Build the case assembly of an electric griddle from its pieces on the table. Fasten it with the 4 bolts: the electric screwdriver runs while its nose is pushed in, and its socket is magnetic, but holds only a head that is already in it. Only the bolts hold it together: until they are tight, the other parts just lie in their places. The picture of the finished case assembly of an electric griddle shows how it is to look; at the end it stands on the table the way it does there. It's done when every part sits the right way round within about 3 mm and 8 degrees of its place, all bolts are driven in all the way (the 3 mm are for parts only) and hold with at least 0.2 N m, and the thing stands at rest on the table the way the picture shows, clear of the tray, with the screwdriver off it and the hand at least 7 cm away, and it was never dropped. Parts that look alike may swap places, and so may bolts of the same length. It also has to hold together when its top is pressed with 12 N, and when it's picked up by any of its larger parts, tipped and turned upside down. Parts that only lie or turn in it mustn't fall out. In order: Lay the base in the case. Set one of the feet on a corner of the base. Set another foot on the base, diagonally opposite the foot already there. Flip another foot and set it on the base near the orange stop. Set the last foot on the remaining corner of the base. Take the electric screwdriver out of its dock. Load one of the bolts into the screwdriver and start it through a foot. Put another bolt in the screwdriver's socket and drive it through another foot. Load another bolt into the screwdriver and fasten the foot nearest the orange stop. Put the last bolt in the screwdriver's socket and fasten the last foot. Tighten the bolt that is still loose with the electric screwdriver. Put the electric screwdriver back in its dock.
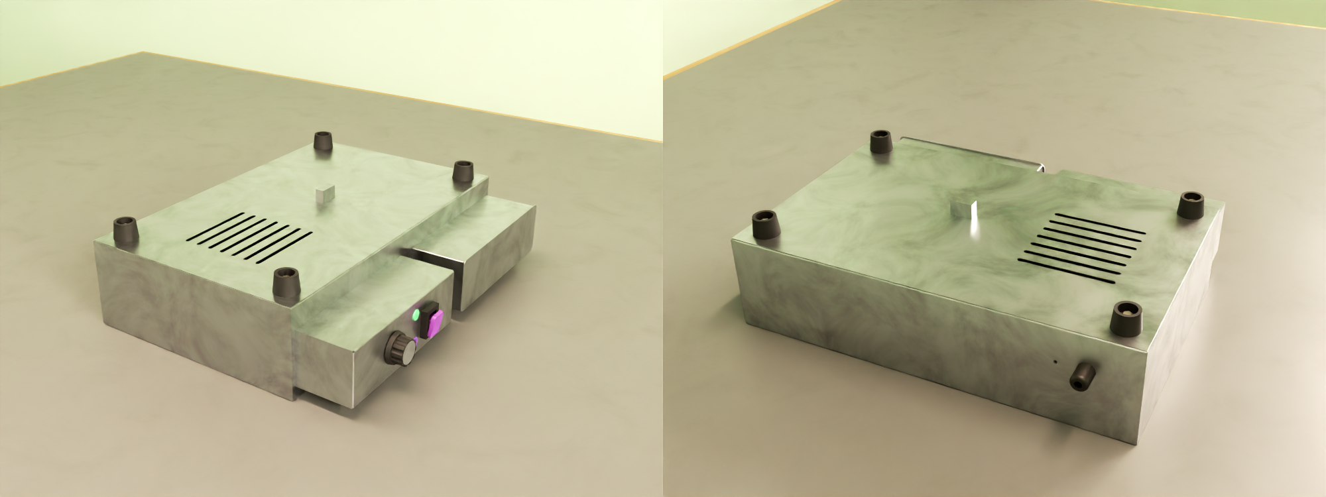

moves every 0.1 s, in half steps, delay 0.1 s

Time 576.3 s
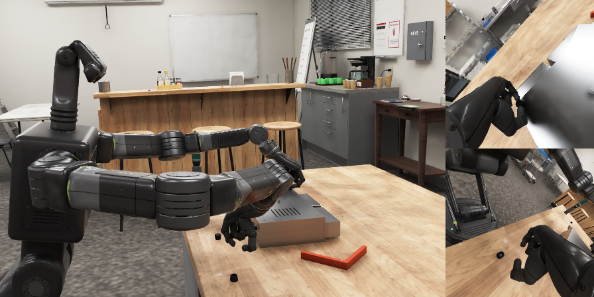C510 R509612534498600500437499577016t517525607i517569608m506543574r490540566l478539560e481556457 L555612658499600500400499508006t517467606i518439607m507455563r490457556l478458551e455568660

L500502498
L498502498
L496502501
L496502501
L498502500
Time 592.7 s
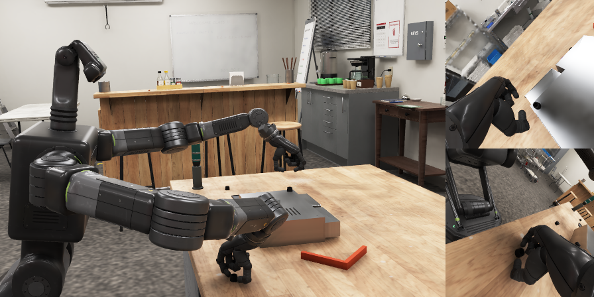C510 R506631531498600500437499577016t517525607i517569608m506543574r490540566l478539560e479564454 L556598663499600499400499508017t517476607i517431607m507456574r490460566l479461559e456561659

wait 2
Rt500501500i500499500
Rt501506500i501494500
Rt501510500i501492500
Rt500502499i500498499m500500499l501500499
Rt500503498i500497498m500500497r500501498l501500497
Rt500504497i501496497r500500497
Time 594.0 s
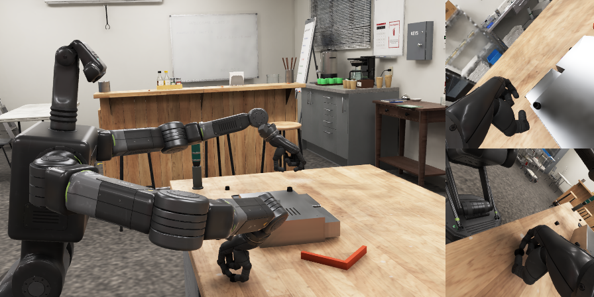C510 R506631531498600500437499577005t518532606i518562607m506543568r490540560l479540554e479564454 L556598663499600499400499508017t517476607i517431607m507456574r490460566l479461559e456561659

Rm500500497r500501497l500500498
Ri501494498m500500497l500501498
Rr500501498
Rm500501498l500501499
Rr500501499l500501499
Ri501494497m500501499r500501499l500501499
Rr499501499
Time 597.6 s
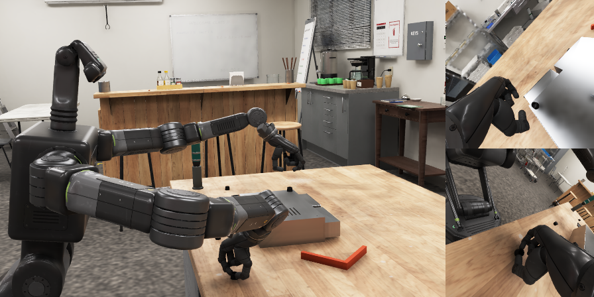C510 R506628531498600500437499578005t518532606i518562607m506545563r490543556l478542551e480563455 L553597660499600499400500508017t517476607i517431607m507456574r490460566l479461559e453563663

R522458546500520500500 L435510446500508500500
R531460561500526500500e524478538 L427514438500510500500e447518548
R537462570500530500500 L420518433498510500500
R539464576500534500500 L420520431498510500500
R539464580502534500500 L422518433498510500500
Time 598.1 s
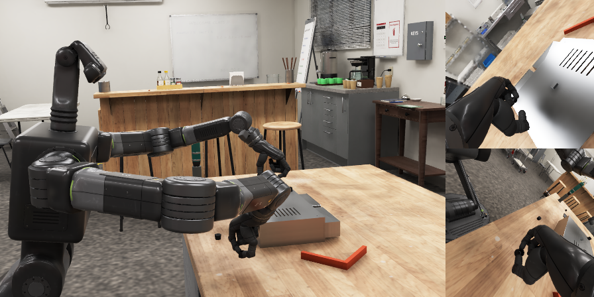C510 R514618545499600500454500589005t518532606i518562607m506545563r490543556l478542551e485558464 L536601646500600500401500516017t517476607i517431607m507456574r490460566l479461559e439568675

R540464581502534498500e523476559 L424520430498510502500
R539464580500534498500 L423522428498508502500
R541462577500534498500 L423522428500508500500
R543464575500534500500 L423524428500510500500
R543464575502534498500 L428520431498510502500
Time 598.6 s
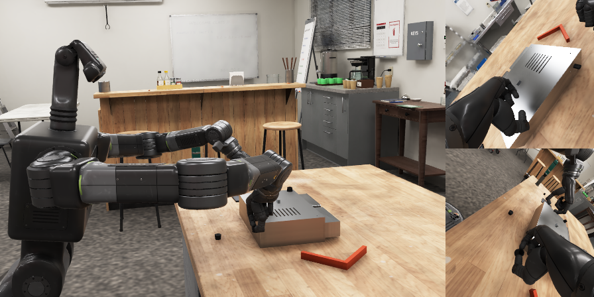C510 R525609567499600500486500599005t518533606i518562607m506545563r490543556l478542551e490552480 L515608626500600500403500524017t517476607i517431607m507456574r490460566l479461559e430572680

R537472570502532498500e510474565 L428518431498510502500
R531482561502528498500 L428518431500510502500
R525492548500522498500 L433516437500508500500
R517504531500514498500 L443516445500506500500
R510508518502508500500 L458510456500506500500
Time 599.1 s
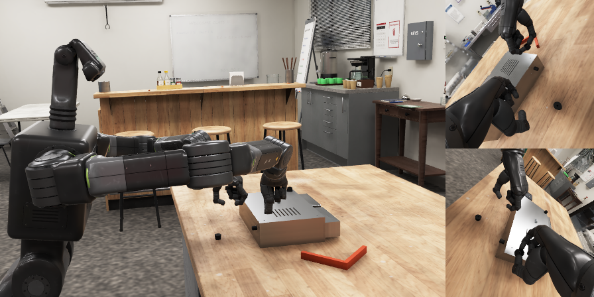C510 R532605581499600500507500600005t518533606i518562607m506545563r490543556l478542551e492548494 L500612612500600500405500531017t517476607i517431607m507456574r490460566l479461559e427574680

R504510507 L469506470
R498506500 L482502483
R498502498500500498500
L497498497
R498498498
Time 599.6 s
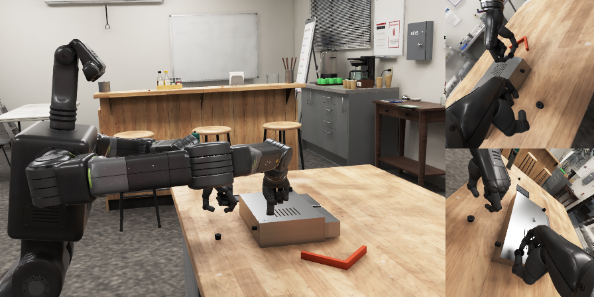C510 R533607583500600500509500600005t518533606i518562607m506545563r490543556l478542551e492549495 L494614607499600500406500533017t517476607i517431607m507456574r490460566l479461559e427576680

hold
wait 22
R498498498
R494502499
R488506501
R482512500
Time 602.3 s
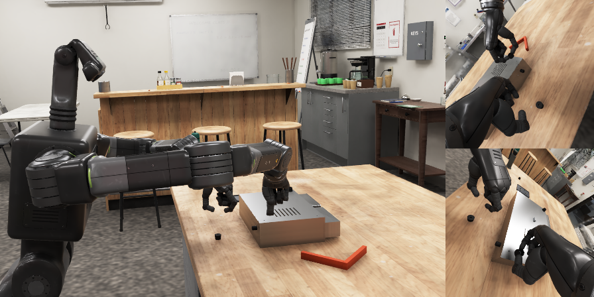C510 R532608583500600500509500600005t518533606i518562607m506545563r490543556l478542551e492549494 L494614607499600500406499533017t517476607i517431607m507456574r490460566l479461559e427576680

R480512500
R482512500
R487508499
hold
hold
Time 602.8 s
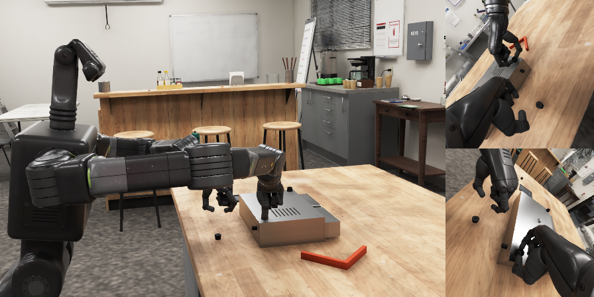C510 R529611583500600500509500600005t518533606i518562607m506545563r490543556l478542551e492550493 L494614607499600500406499533017t517476607i517431607m507456574r490460566l479461559e427576680

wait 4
R498498498
R498500498
R498502498
R498502498
R498502498
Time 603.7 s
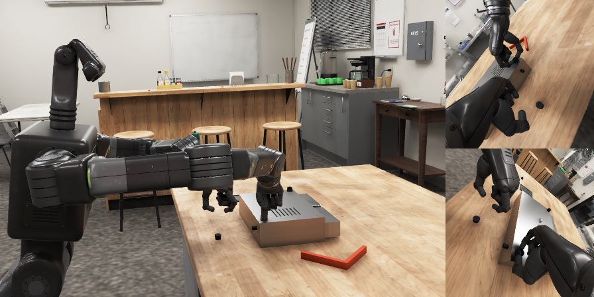C510 R529611583500600500509500600005t518533606i518562607m506545563r490543556l478542551e492550493 L494614607499600500406499533017t517476607i517431607m507456574r490460566l479461559e427576680

R498502498
R500504498
R500498498
hold
hold
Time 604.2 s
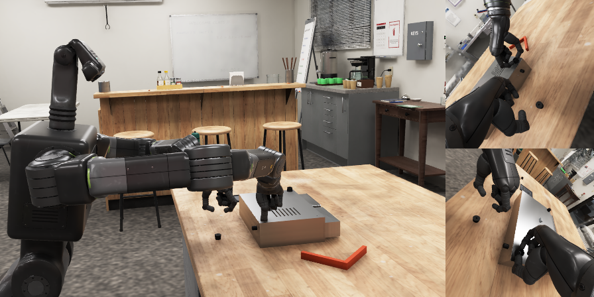C510 R529612583500600500509500600006t518532606i518561607m506545563r490543556l478542551e492551493 L494614607499600500406499533017t517476607i517431607m507456574r490460566l479461559e427576680

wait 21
Rt500505498
Rt500503499i500497499
Rt500499500i500501500
hold
Rt500498500i500502500
Rt500497501i500502500
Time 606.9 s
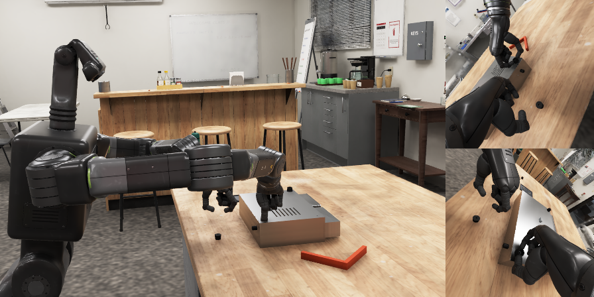C510 R529612583500600500509500600008t517531606i518563607m506545563r490543556l478542551e492551493 L494614607499600500406499533017t517476607i517431607m507456574r490460566l479461559e427576680

Rt500496500i500504500
Rt499494500i499506500m500499505r500500503l500499501
Rm500500506r500498506l501498505
Rm500500506r500499504l500499504
Rm500500506r500498505l500499503
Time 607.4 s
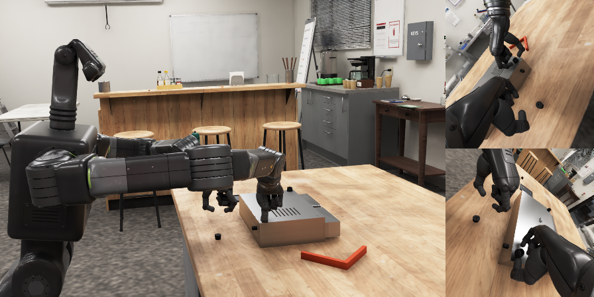C510 R529612583500600500509500600017t517524606i517569607m506544569r490542561l478540555e492551493 L494614607499600500406499533017t517476607i517431607m507456574r490460566l479461559e427576680

Rm500499505l500500502
Rr500498503
Rr500500502l500500502
Rm500500501r500500502l501499503
R497494497
R497488497
R500476498
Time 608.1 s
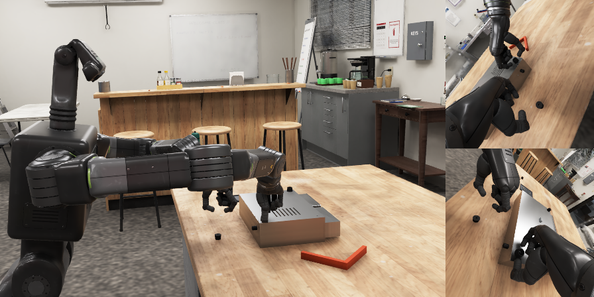C510 R529611583500600500509500600017t517524606i517569607m506543574r490540566l479539559e492550493 L494614607499600500406499533017t517476607i517431607m507456574r490460566l479461559e427576680

R503462497
R509450496
R517442494500500502500
R519446494
R515458495
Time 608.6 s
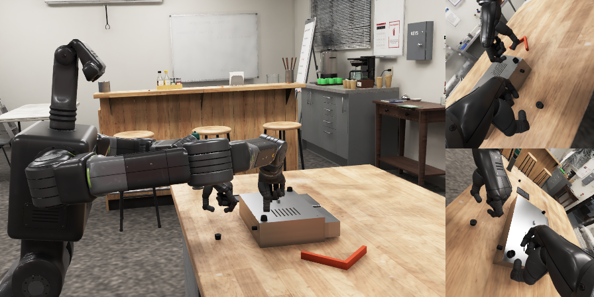C510 R531601583499600500509500600017t517524606i517569607m506543574r490540566l479539559e492546494 L494614607499600500406499533017t517476607i517431607m507456574r490460566l479461559e427576680

R505476497
R502486500
hold
hold
hold
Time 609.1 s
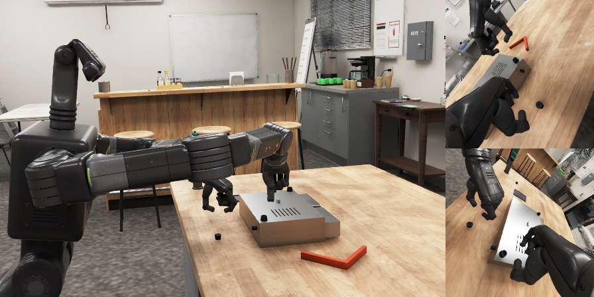C510 R533596583499600500509500600017t517524606i517569607m506543574r490540566l479539559e492545494 L494614607499600500406499533017t517476607i517431607m507456574r490460566l479461559e427576680

hold
hold
hold
hold
R497498497
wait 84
L498498498502500500500
L497500497507500496500
L498506492515500495500
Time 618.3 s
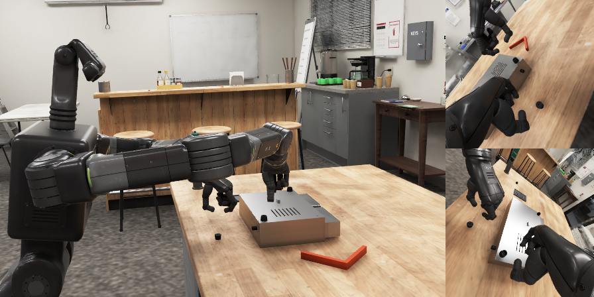C510 R533596583499600500509500600017t517524606i517569607m506543574r490540566l479539559e492545494 L494614607500600502406500533017t517476607i517431607m507456574r490460566l479461559e428576679

L497512488525500491500
L495516485532500489500
L495516485536500486500
L495518485538500486500
L495518485538500486500
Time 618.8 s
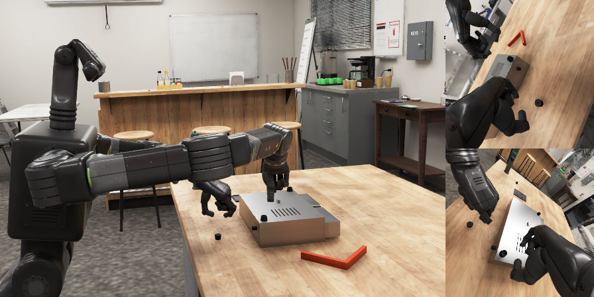C510 R533596582499600500509500600017t517524606i517569607m506543574r490540566l479539559e492545494 L494618605508597525406500533017t517476607i517431607m507456574r490460566l479461559e437579673

L495520485538500486500
L495520487538500486500
L493522487538500488500
L493522487538500488500e541512452
L496522489534500489500
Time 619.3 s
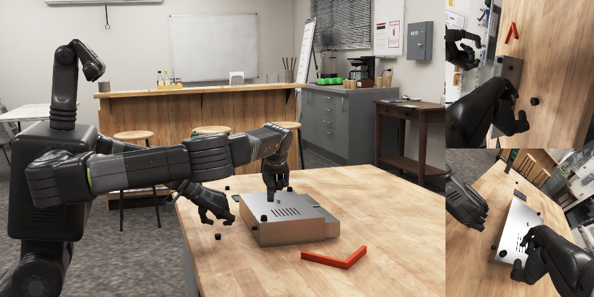C510 R533596582499600500509500600017t517524606i517569607m506543574r490540566l479539559e492545494 L494624604520580557406500533017t517476607i517431607m507456574r490460566l479461559e448583662

L496522491525500491500
L495526495515500495500
R498498500 L496526499
L498524500
L500518500
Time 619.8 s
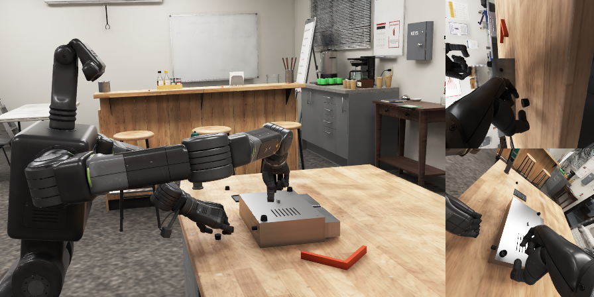C510 R533596582499600500509500600017t517524606i517569607m506543574r490540566l479539559e492545494 L493630603523571567405500533017t517476607i517431607m507456574r490460566l479461559e450587657

L500512500
hold
hold
hold
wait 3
Lt500496500i500504501
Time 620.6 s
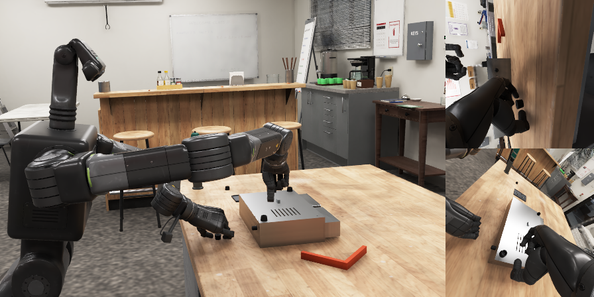C510 R533596582499600500509500600017t517524606i517569607m506543574r490540566l479539559e492545494 L494632604523571567406500533017t517476607i517431607m507456574r490460566l479461559e450587657

Lt500490500i501509501
Lt500496500i500501500
Lt500497498i500502498m500500499r500500498l500500499
Lt501496497i501504497m500500497r500500497l501500497
Lr500500497
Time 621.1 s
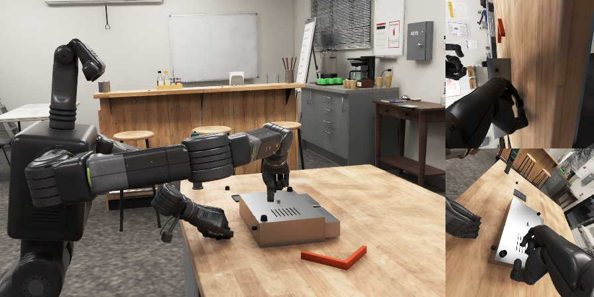C510 R533596583499600500509500600017t517524606i517569607m506543574r490540566l479539559e492545494 L494632604523571567406500533006t518468605i518436607m507456572r490460564l479461558e450587657

Lt501496499i501505499m500500497r500500497l501499497
Lt500496499m500500497r500500497
Lm500500497r500500497l500500498
Lt500495498i501505498m500500497r500500497l500500498
Li501506498m500500497l500500498
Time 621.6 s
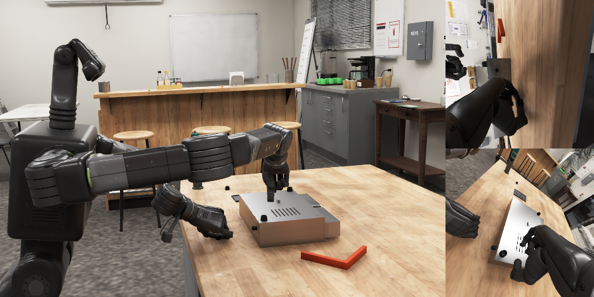C510 R533596582499600500509500600017t517524606i517569607m506543574r490540566l479539559e492545494 L494632604523571567406500533005t518467605i518438607m507456567r490460559l479460554e450587657

Lm500500497r500499497l500499498
Lm500500497l500499498
Lm500499498
Lm500499498r499499499l500499499
L498498498498500500500
L498496498492500502500r500498499
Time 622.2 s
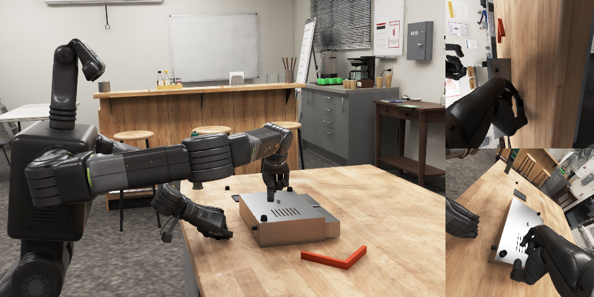C510 R533596582499600500509500600017t517524606i517569607m506543574r490540566l479539559e492545494 L494632603523571567406500533005t518467605i518438607m507455563r490459557l478458551e450587657

L498494500485500505500
L500492502475500509500
L500490502468500511500
L498488500466500511500e470484541
L498490500466500513500
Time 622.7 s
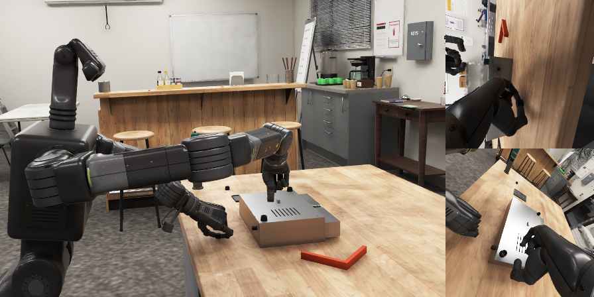C510 R533596583499600500509500600017t517524606i517569607m506543574r490540566l479539559e492545494 L493631603518584552406500533005t518467605i518438607m507455563r490457556l478458551e444586664

L500490500464500514500
L500494502464500512500
L498496502464500512500
L498498502466500513500t501495499
L500496500466500513500
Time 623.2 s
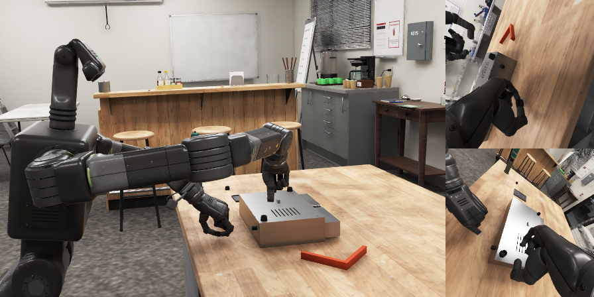C510 R533596583499600500509500600017t517524606i517569607m506543574r490540566l479539559e492545494 L493630602507597523406499533005t518467605i518438607m507455563r490457556l478458551e435583673

L500496500464500512500
L498498500464500512500
L498498502464500512500
L500498502466500513500
L500500502464500514500
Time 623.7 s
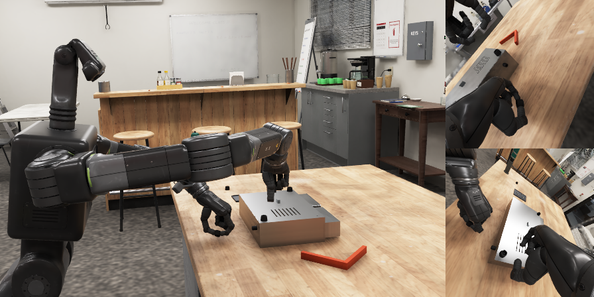C510 R533596583499600500509500600017t517524606i517569607m506543574r490540566l479539559e492545494 L493630601495599490406499533005t518467606i518438607m507455563r490457556l478458551e426582678

L498500500464500512500e475492516
Re500496502 L498500500464500512500
L500500500466500513500
L500502500466500513500
L500504500466500511500
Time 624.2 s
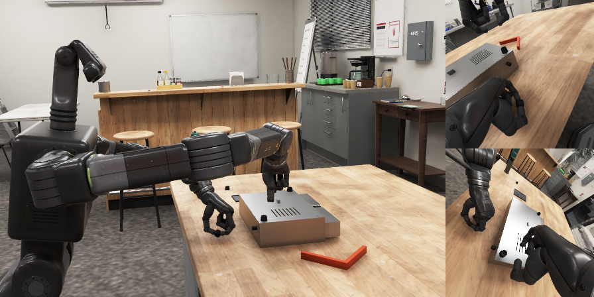C510 R533596583499600500509500600017t517524606i517569607m506543574r490540566l479539559e492545494 L492630600485592463406499533005t518467606i518438607m507455563r490457556l478458551e420581681

L500504500466500511500
L498502498471500510500
L498500498481500506500
L497498497491500504500
hold
